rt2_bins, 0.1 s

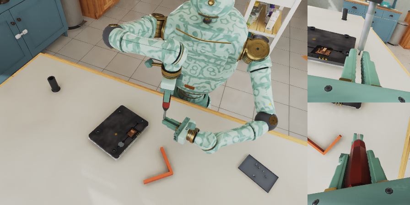R 483 -39 1042, 0 0 -100, -98 -18 0, 30. L 485 -28 874, -20 -97 -10, -98 20 -1, 10. Base. Camera 1017 98 1671, -59 -21 -78, -39 92 4

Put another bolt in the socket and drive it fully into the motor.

0 130 122 127 128 128 128 209 129 137 128 131 131 128 232 128 128 128
